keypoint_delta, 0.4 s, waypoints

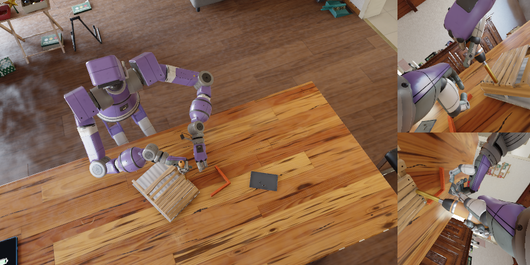R -157 1438 650, 46 38 -81, 86 5 51, 0, tips 66 96 78, 21 31 75, 5 28 62, -11 27 53. L -98 1530 736, 8 89 -44, -15 45 88, 3, tips 17 -34 106, 18 -60 108, 6 -43 74, -10 -40 66. Base. Camera 2397, -6 84 53, 100 7 0

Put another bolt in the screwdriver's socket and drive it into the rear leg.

R500506499500500499500500499t498500501i500500495m501502497r500502497 L500500500500502504501498496t500501500i500500500m500500500r500500499 B500500500
